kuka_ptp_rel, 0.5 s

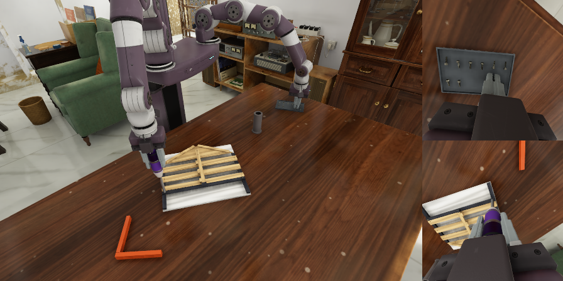R joints 54 33 30 87 2 28 -2, 308 -523 930, 3 -1 -100, -80 -59 -1, 35. L joints 8 76 13 57 -18 35 103, 545 294 778, -2 16 -99, 99 11 0, 3. Torso joints 776. Base. Camera 753 -846 1423, -44 64 -63, 84 53 -5

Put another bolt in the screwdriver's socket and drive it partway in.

R: PTP_REL {A1 -0.18, A2 0.48, A3 -0.34, A4 -0.63, A5 -0.03, A6 0.51, A7 0.21}
R: GRIP(0.0)
L: PTP_REL {A1 3.27, A2 0.64, A3 -1.01, A4 0.03, A5 14.21, A6 -0.75, A7 -15.05}
L: GRIP(6.6)
